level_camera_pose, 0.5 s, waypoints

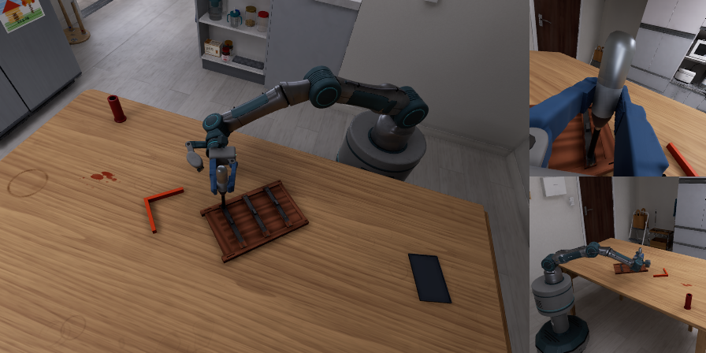R -76 729 511, 10 4 -99, -100 1 -10, 29. Base. Camera 887, 7 79 61, 100 -9 0
R481682378510504401400501490029 B500500500

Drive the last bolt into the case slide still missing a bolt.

R481683378510504401400502490000
